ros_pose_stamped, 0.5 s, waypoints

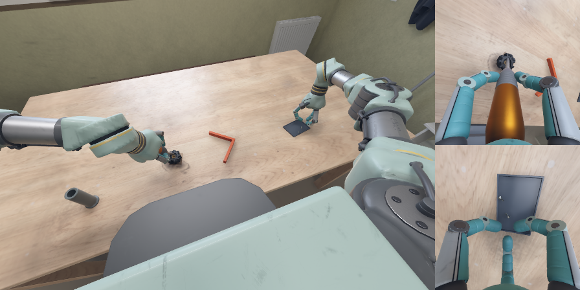R 452 -609 797, -21 6 -98, 94 -27 -22, 24, tips 0 -20 132, 17 10 133, -17 10 133. L 434 67 906, 39 -19 -90, 73 -54 43, 29, tips 0 22 146, 20 -13 145, -19 -10 145. Base. Camera 94 -26 1355, 54 -19 -82, -33 -94 0
right_pose: {position: {x: 0.4522, y: -0.6085, z: 0.7965}, orientation: {x: -0.794, y: -0.598, z: 0.068, w: 0.087}}
right_gripper: {position: 0.0236}
right_thumb: {thumb_x: 0.0000, thumb_y: -0.0198, thumb_z: 0.1324}
right_index: {index_x: 0.0173, index_y: 0.0101, index_z: 0.1327}
right_middle: {middle_x: -0.0169, middle_y: 0.0100, middle_z: 0.1325}
left_pose: {position: {x: 0.4338, y: 0.0667, z: 0.9059}, orientation: {x: 0.867, y: 0.446, z: 0.133, w: 0.177}}
left_gripper: {position: 0.0289}
left_thumb: {thumb_x: 0.0000, thumb_y: 0.0219, thumb_z: 0.1461}
left_index: {index_x: 0.0196, index_y: -0.0128, index_z: 0.1455}
left_middle: {middle_x: -0.0194, middle_y: -0.0104, middle_z: 0.1453}
base: {forward: 0.0000, left: 0.0000, turn_left: 0.000}

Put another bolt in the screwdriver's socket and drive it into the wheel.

right_pose: {position: {x: 0.4524, y: -0.6085, z: 0.7966}, orientation: {x: -0.794, y: -0.598, z: 0.068, w: 0.088}}
right_gripper: {position: 0.0238}
right_thumb: {thumb_x: 0.0000, thumb_y: -0.0201, thumb_z: 0.1321}
right_index: {index_x: 0.0170, index_y: 0.0096, index_z: 0.1321}
right_middle: {middle_x: -0.0170, middle_y: 0.0096, middle_z: 0.1321}
left_pose: {position: {x: 0.4336, y: 0.0672, z: 0.9043}, orientation: {x: 0.868, y: 0.448, z: 0.131, w: 0.172}}
left_gripper: {position: 0.0142}
left_thumb: {thumb_x: 0.0000, thumb_y: -0.0030, thumb_z: 0.1328}
left_index: {index_x: -0.0093, index_y: 0.0062, index_z: 0.1245}
left_middle: {middle_x: 0.0087, middle_y: 0.0045, middle_z: 0.1273}
base: {forward: 0.0000, left: 0.0001, turn_left: 0.000}
